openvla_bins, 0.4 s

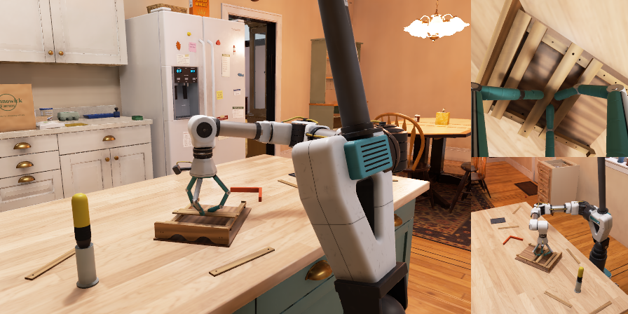R -97 199 1153, 1 98 20, 23 -20 95, 21, tips 0 -19 167, 13 9 167, -14 9 166. Base. Camera 446, -1 -98 -20

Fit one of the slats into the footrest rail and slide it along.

123 136 111 126 129 127 9 128 127 129 126 129 128 130 129 127 128 128 128
